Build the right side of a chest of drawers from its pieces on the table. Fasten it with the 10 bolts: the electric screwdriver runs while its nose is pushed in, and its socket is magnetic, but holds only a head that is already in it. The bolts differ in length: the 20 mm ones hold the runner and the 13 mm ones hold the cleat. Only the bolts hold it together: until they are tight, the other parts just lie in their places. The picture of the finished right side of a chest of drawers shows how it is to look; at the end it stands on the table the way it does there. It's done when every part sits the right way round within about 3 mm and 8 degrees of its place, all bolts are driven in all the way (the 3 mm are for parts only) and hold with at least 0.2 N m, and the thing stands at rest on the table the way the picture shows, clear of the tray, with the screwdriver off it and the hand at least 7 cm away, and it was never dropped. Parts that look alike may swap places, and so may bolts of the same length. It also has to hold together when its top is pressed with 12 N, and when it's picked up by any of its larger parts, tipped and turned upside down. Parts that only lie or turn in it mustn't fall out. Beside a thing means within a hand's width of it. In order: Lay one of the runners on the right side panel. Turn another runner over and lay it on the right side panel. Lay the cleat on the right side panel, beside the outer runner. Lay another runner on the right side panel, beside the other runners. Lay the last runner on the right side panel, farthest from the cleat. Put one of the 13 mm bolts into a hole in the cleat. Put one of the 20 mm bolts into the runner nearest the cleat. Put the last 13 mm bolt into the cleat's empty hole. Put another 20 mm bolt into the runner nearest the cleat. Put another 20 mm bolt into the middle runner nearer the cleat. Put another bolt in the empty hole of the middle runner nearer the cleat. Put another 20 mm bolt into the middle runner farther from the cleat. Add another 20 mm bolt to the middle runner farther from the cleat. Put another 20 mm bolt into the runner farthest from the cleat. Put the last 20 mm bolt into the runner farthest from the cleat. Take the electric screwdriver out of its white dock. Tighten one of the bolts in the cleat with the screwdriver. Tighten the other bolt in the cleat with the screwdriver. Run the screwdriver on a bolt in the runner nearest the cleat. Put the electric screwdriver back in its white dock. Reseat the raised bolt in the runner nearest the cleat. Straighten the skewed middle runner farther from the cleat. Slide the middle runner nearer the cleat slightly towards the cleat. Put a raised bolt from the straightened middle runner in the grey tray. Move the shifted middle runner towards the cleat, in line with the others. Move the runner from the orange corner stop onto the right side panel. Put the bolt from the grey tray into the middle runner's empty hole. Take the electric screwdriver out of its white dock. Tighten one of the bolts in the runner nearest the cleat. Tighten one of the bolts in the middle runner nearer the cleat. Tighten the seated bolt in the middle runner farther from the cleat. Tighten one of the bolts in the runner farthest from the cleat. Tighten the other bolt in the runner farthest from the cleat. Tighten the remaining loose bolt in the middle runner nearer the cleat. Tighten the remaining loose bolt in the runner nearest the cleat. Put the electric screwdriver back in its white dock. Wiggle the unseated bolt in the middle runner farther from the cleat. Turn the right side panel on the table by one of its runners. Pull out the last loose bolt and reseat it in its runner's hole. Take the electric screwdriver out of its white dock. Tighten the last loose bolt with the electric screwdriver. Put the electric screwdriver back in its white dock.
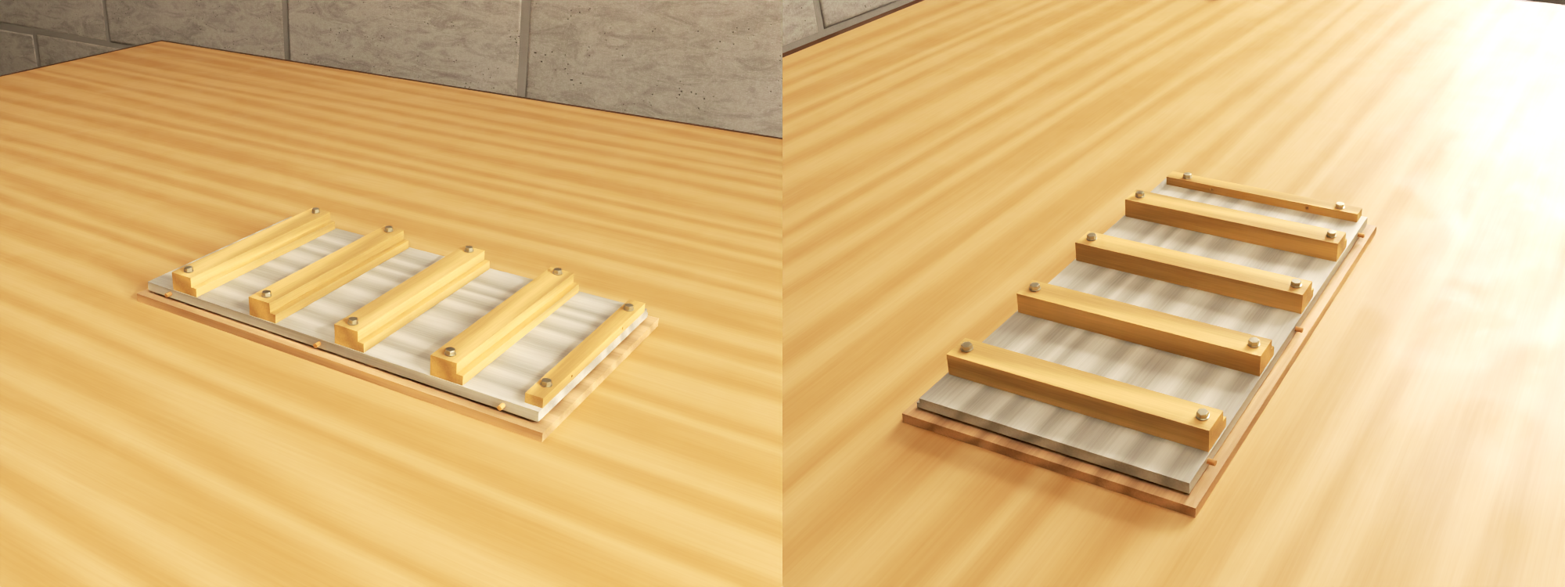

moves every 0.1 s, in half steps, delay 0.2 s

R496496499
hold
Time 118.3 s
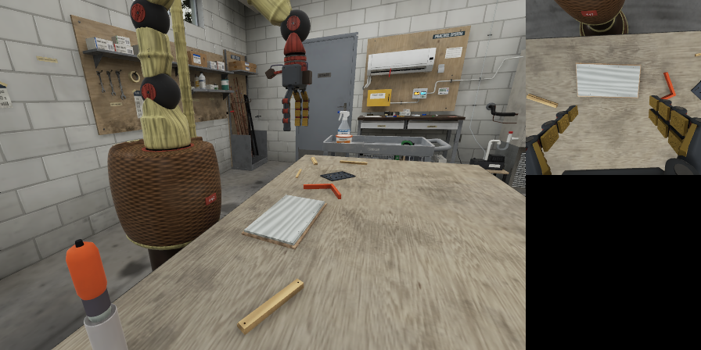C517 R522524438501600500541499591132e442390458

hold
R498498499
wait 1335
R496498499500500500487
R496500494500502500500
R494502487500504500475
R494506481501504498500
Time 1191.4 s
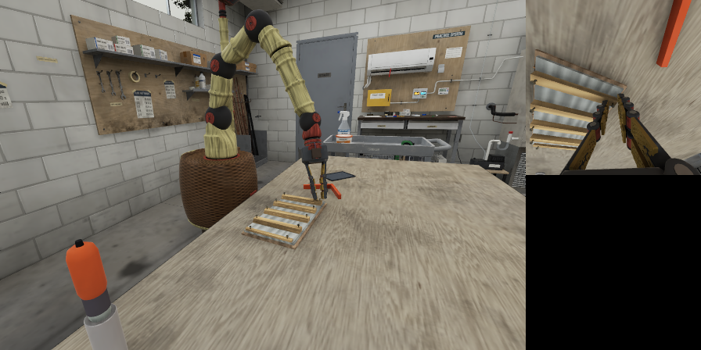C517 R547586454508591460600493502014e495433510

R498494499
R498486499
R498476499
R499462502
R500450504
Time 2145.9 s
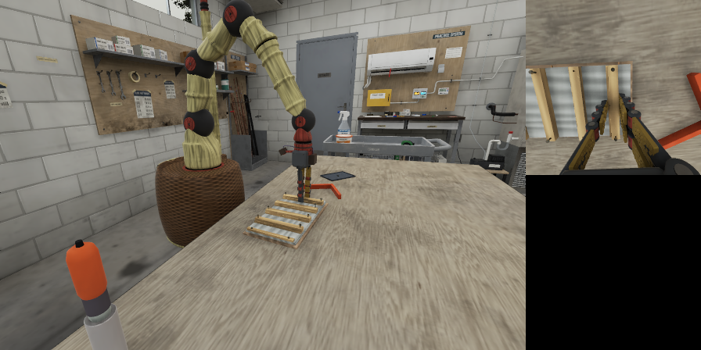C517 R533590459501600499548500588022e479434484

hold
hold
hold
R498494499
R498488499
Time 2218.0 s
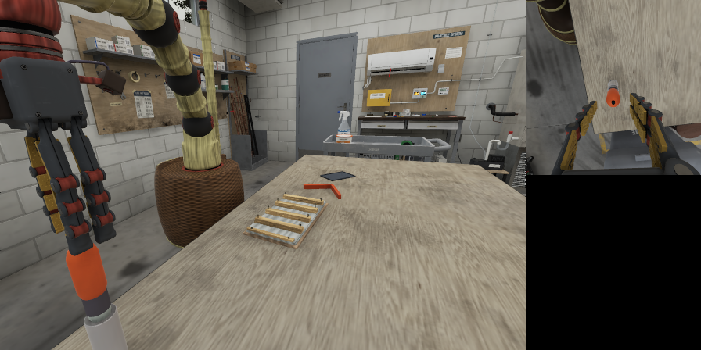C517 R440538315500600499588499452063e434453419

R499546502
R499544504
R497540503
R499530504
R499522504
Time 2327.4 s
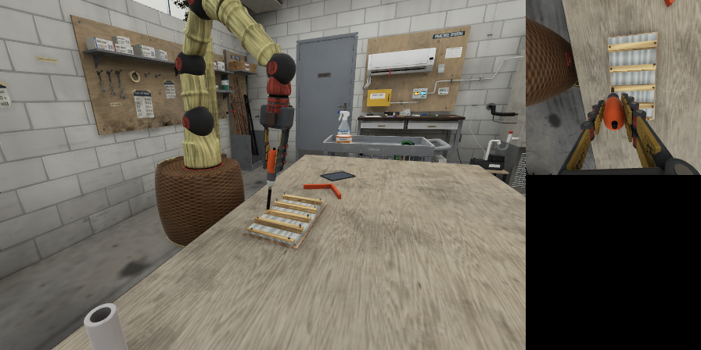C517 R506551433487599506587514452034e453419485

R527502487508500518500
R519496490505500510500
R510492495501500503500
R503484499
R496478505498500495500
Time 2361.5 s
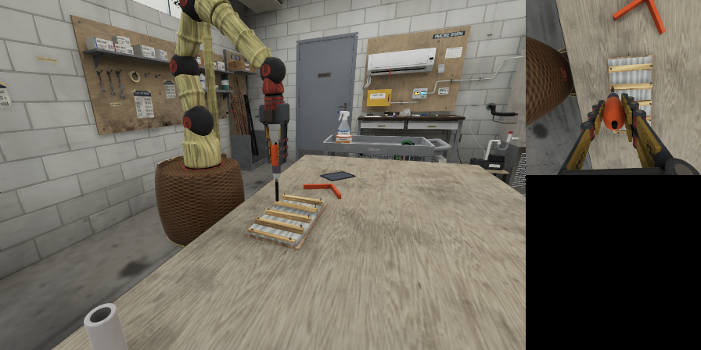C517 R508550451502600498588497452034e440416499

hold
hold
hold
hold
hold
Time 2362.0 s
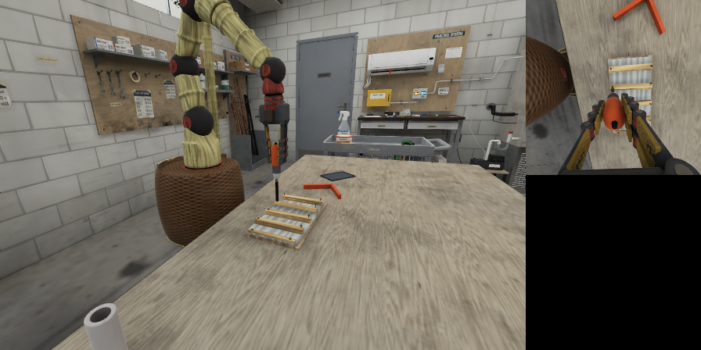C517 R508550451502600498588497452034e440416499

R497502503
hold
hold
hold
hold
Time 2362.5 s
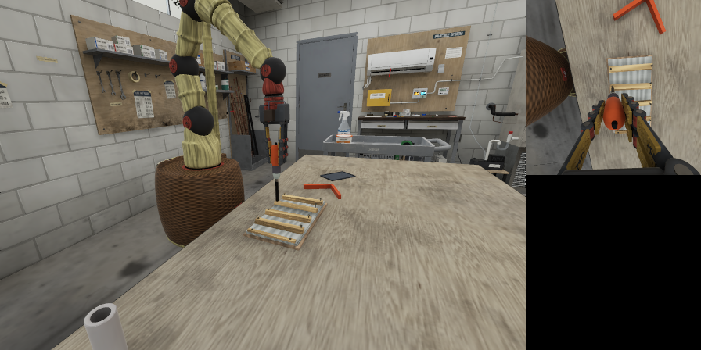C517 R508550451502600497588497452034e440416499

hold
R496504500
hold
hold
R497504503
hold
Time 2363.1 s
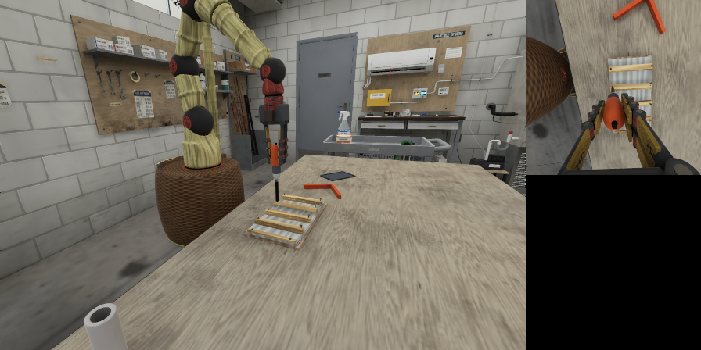C517 R508550451502600498588497452034e440416499

hold
hold
hold
hold
hold
hold
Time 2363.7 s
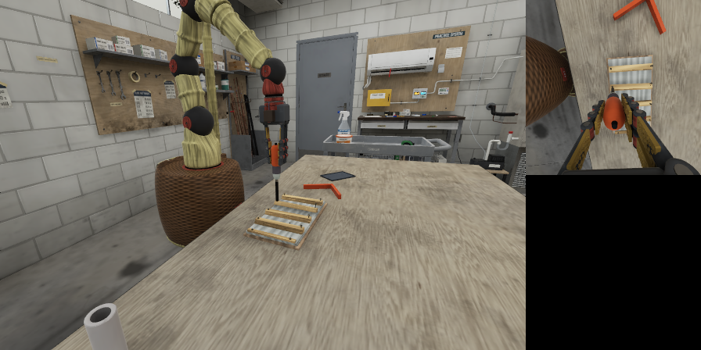C517 R508551451502600497588497452034e440416499

hold
R497506503
hold
hold
hold
hold
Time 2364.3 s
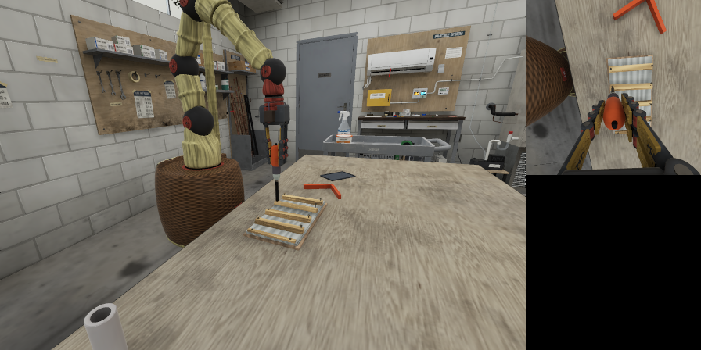C517 R508551451502600497588497452034e440416499

R497506501
hold
R495506502
hold
hold
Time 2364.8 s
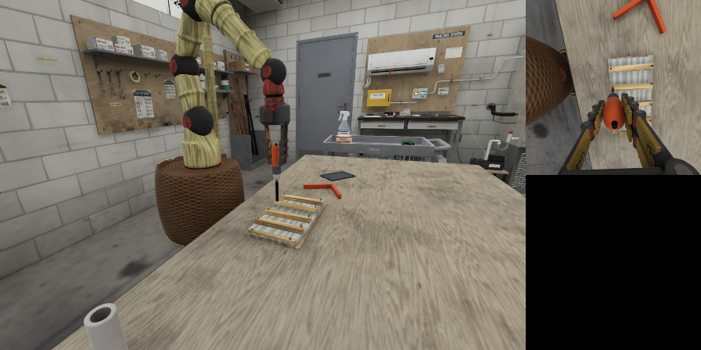C517 R508551451502600497588497452034e441416499

R497506503
hold
hold
hold
hold
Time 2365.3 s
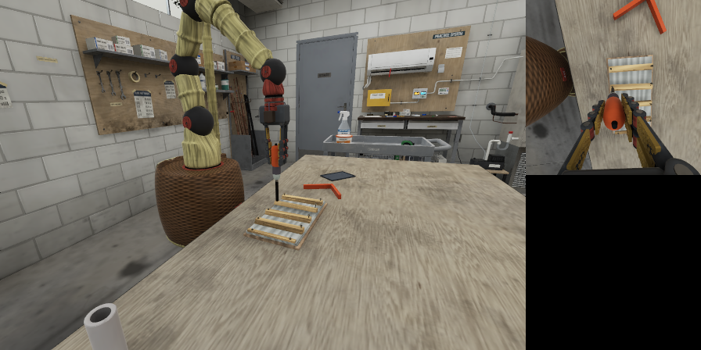C517 R508551451502600497588497452034e441416499

R497508503
hold
hold
hold
R495510502
hold
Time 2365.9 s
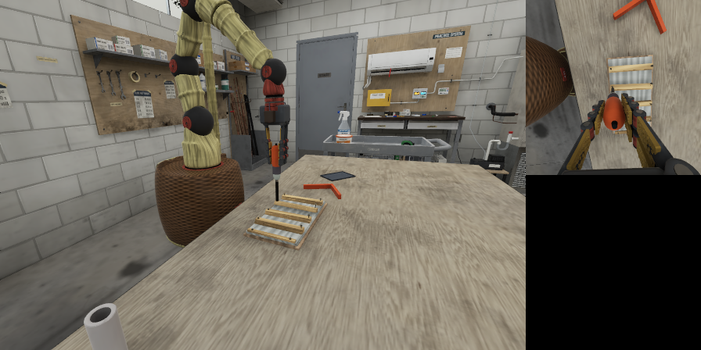C517 R508551452502600497588497452034e441416499

hold
hold
hold
hold
hold
hold
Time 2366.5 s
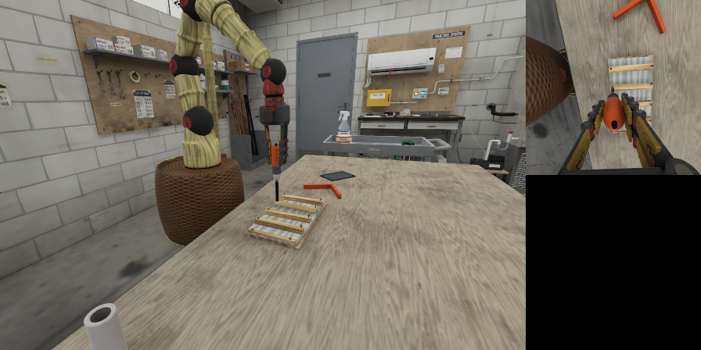C517 R508551451502600497588497452034e441416499

hold
hold
hold
hold
hold
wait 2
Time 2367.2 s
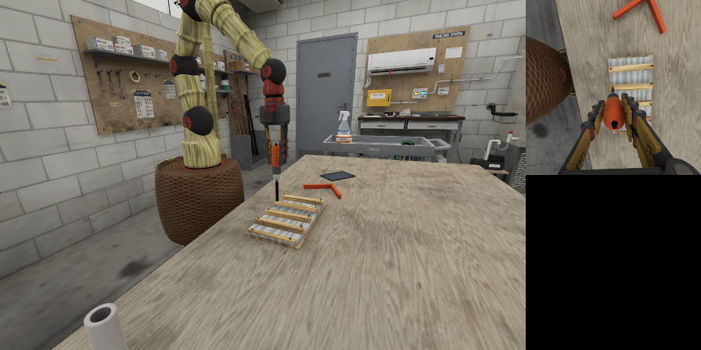C517 R508551451502600497588497452034e441416499

hold
hold
hold
hold
hold
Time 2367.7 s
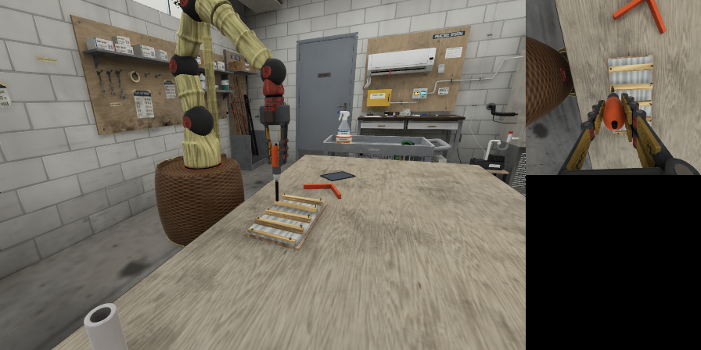C517 R508551451502600497588497452034e441416499

hold
hold
hold
hold
hold
hold
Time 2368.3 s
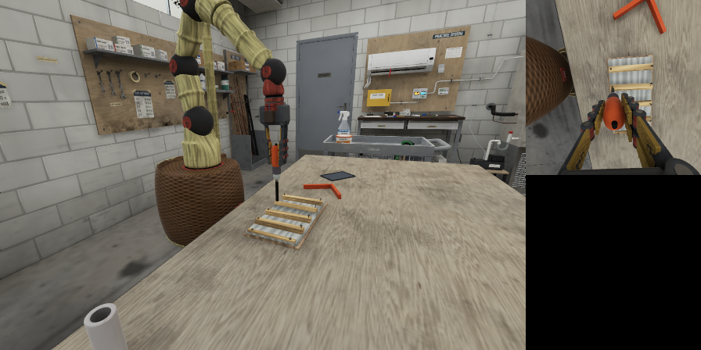C517 R508551451502600497588497452034e441416499

hold
hold
hold
hold
hold
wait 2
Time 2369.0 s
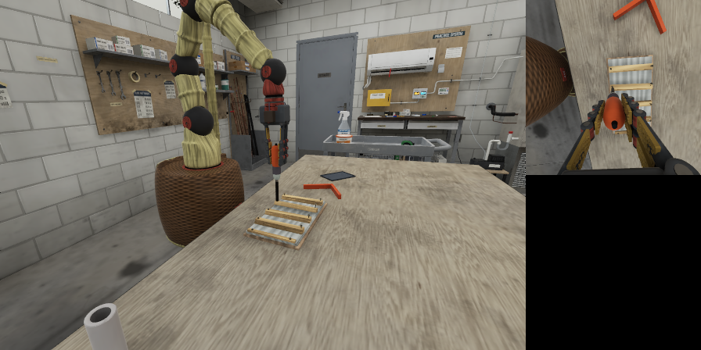C517 R508551451502600497588497452034e441416499

hold
hold
hold
hold
hold
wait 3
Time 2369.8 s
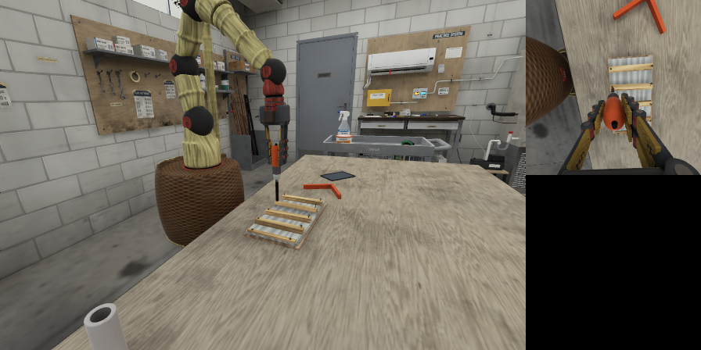C517 R508551451502600497588497452034e441416499

hold
hold
hold
hold
hold
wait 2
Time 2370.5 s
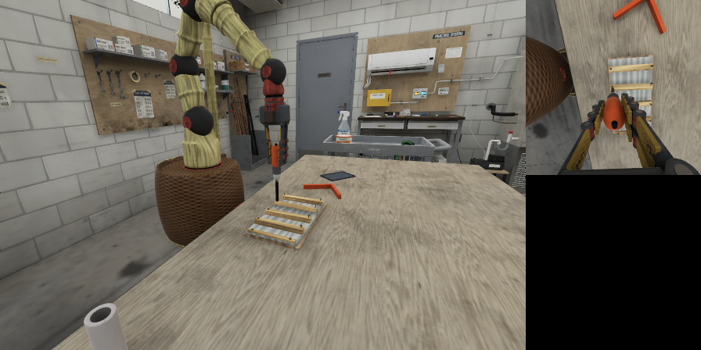C517 R508551451502600497588497452034e441416499

hold
hold
hold
hold
hold
hold
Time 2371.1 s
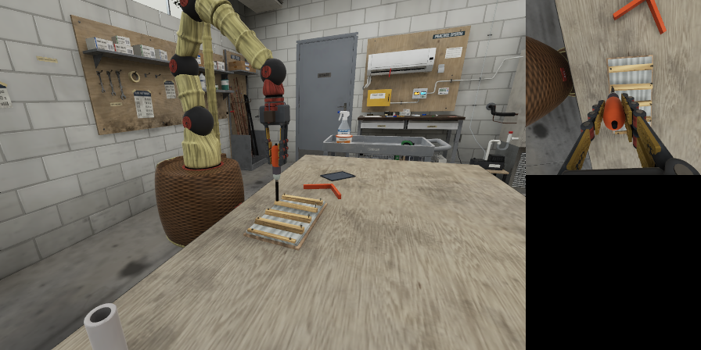C517 R508551451502600497588497452034e441416499

hold
hold
hold
hold
hold
hold
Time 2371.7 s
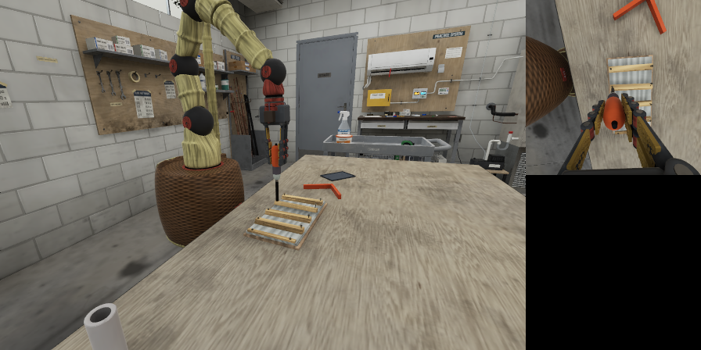C517 R508551451502600497588497452034e441416499

hold
hold
hold
hold
hold
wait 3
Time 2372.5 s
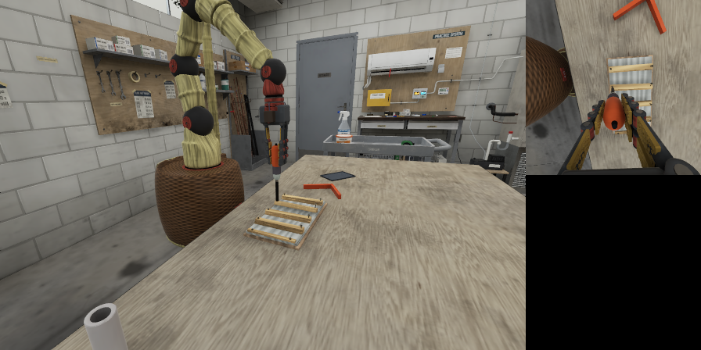C517 R508551451502600497588497452034e441416499

hold
hold
hold
hold
hold
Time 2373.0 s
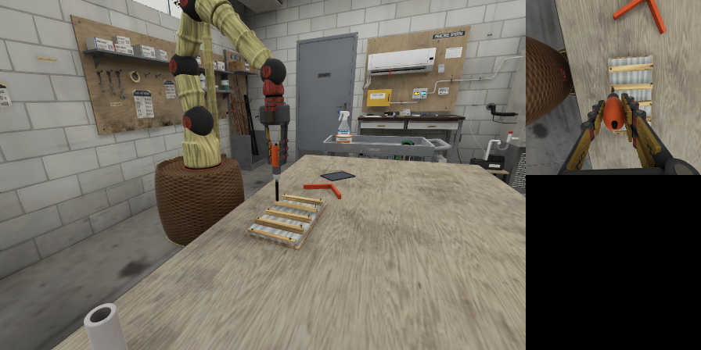C517 R508551451502600497588497452034e441416499

hold
hold
hold
hold
hold
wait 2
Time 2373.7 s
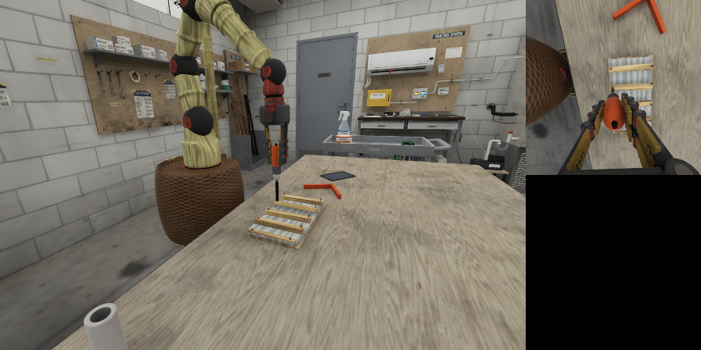C517 R508551451502600497588497452034e441416499

hold
hold
hold
hold
hold
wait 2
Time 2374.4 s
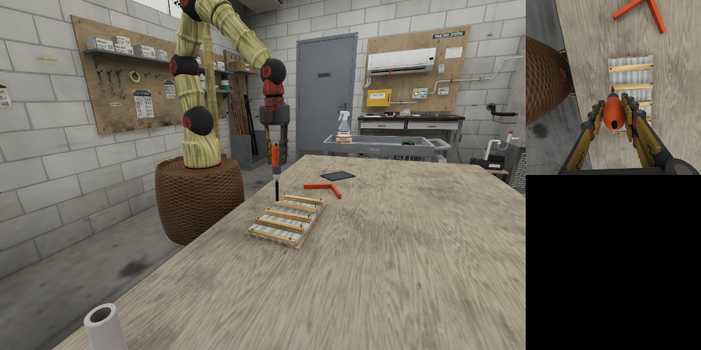C517 R508551451502600497588497452034e441416499

hold
hold
hold
hold
hold
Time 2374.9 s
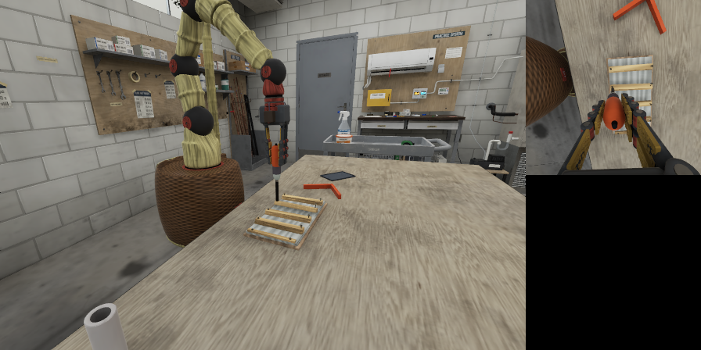C517 R508551451502600497588497452034e441416499

hold
hold
hold
hold
hold
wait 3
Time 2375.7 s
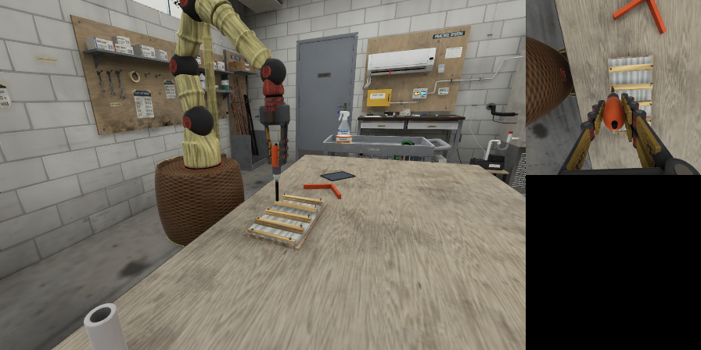C517 R508551451502600497588497452034e441416499

hold
hold
hold
hold
hold
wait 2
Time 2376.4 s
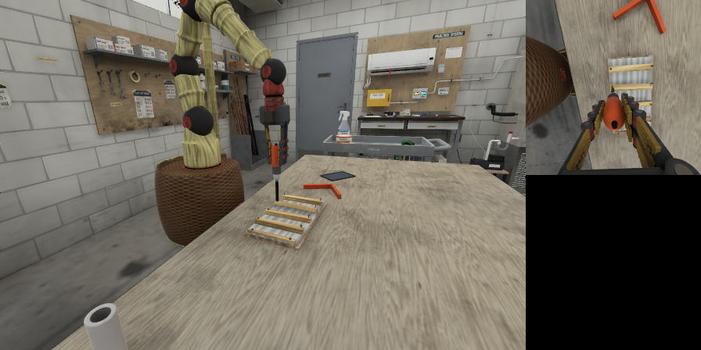C517 R508551451502600497588497452034e441416499

hold
hold
hold
hold
hold
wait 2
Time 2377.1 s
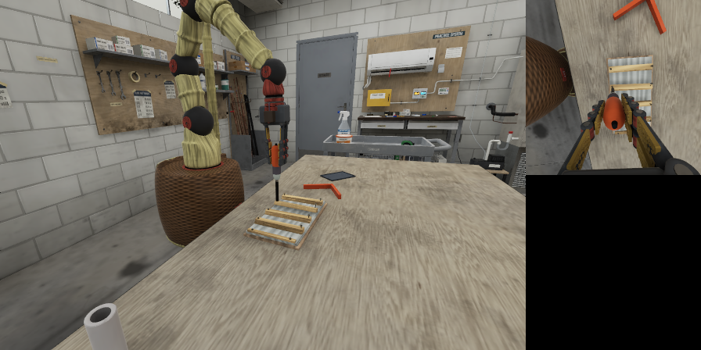C517 R508551451502600497588497452034e441416499

hold
hold
hold
hold
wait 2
R495508502
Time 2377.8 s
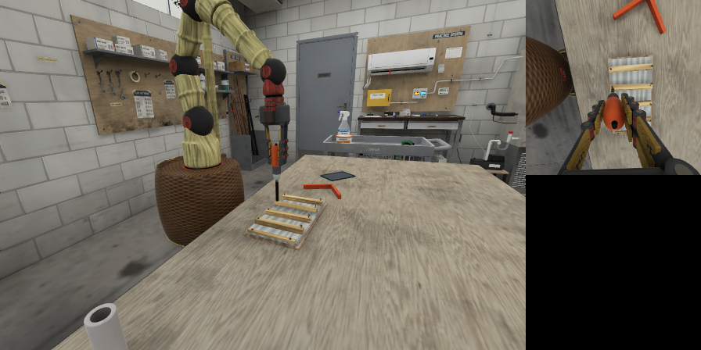C517 R508551451502600497588497452034e441416499

R495506502
R495502502
R495500502
R495498502
hold
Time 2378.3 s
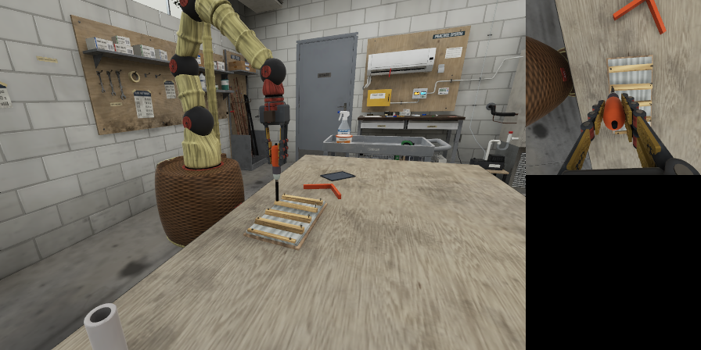C517 R508551451502600497588497452034e440416499

R495500502
R495500502
hold
hold
R497500503
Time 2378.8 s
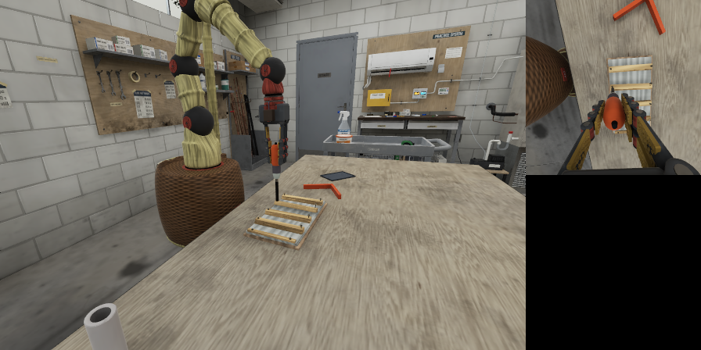C517 R508550451502600497588496452034e440416499

hold
hold
hold
hold
hold
hold
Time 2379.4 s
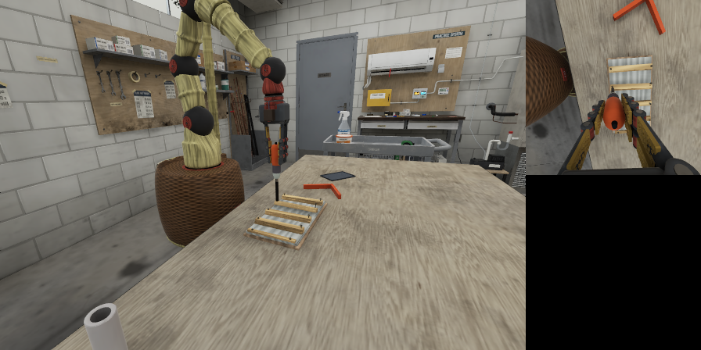C517 R508550452502600497588497452034e440416499

hold
hold
hold
hold
hold
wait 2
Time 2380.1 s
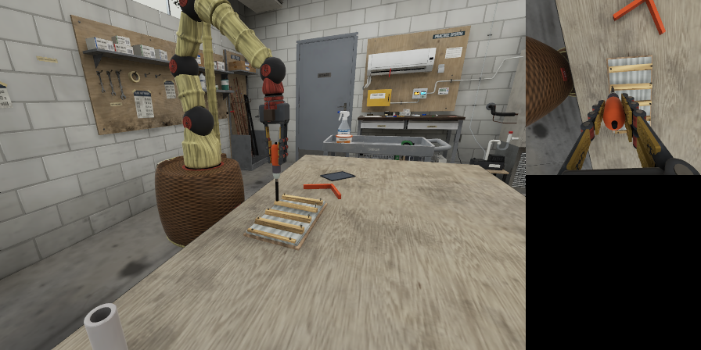C517 R508550452502600497588497452034e440416499

hold
hold
hold
hold
hold
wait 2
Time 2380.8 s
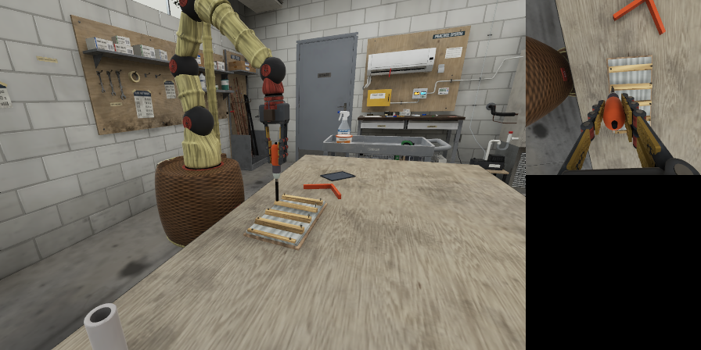C517 R508550452502600497588497452034e440416499

hold
hold
hold
hold
hold
hold
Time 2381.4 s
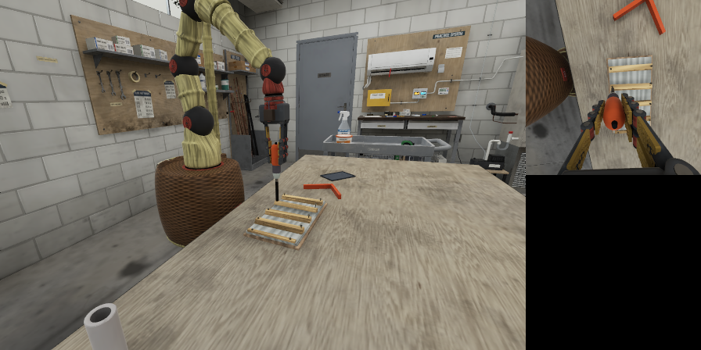C517 R508550452502600497588497452034e440416499

hold
hold
hold
hold
hold
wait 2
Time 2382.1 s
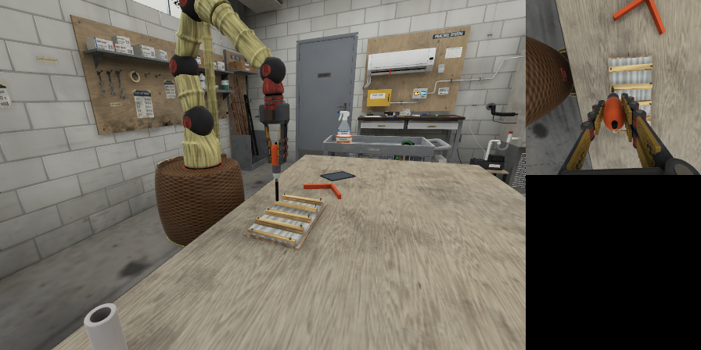C517 R508550452502600497588497452034e440416499

hold
hold
hold
hold
hold
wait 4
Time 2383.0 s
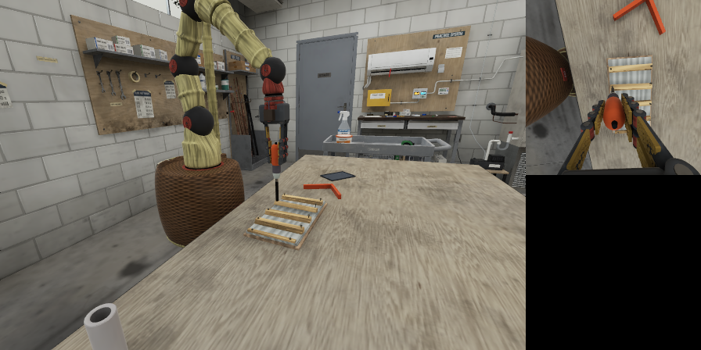C517 R508550452502600497588497452034e440416499

hold
hold
hold
hold
hold
hold
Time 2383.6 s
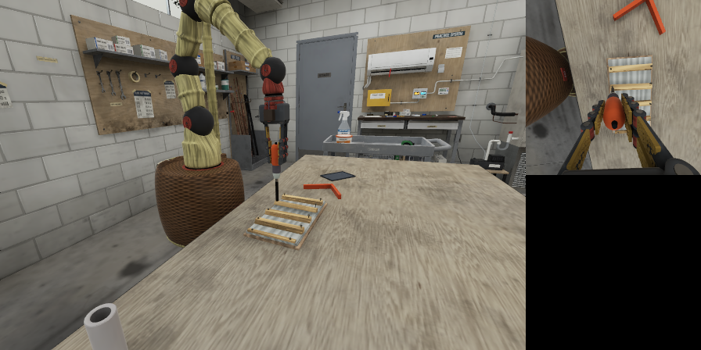C517 R508550452502600497588497452034e440416499

hold
hold
hold
hold
hold
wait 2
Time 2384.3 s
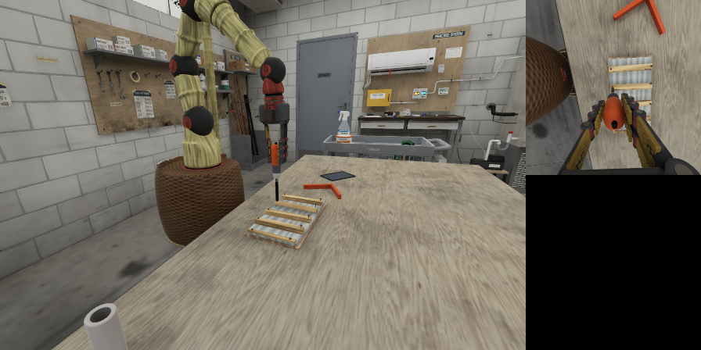C517 R508550452502600497588497452034e440416499

hold
hold
hold
hold
hold
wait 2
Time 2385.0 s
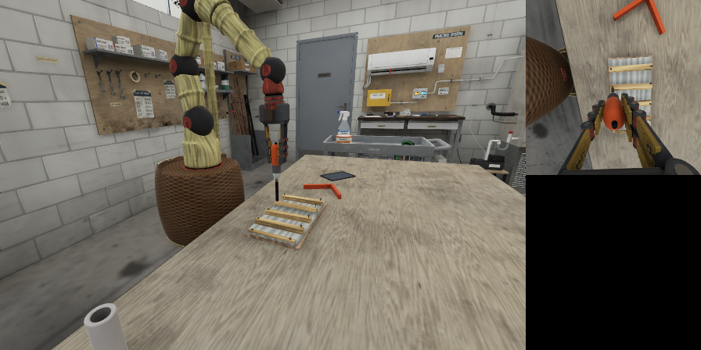C517 R508550452502600497588497452034e440416499

hold
hold
hold
hold
hold
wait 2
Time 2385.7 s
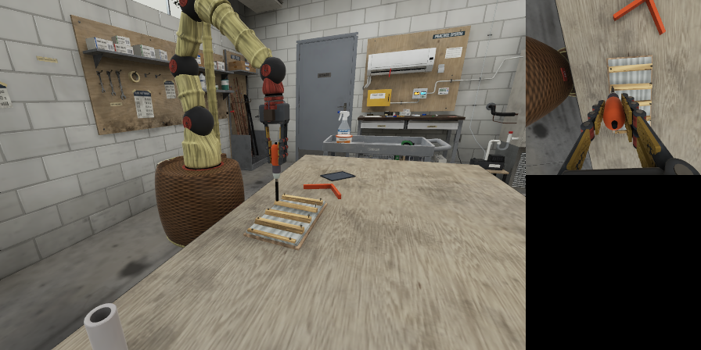C517 R508550452502600497588497452034e440416499

hold
hold
hold
hold
hold
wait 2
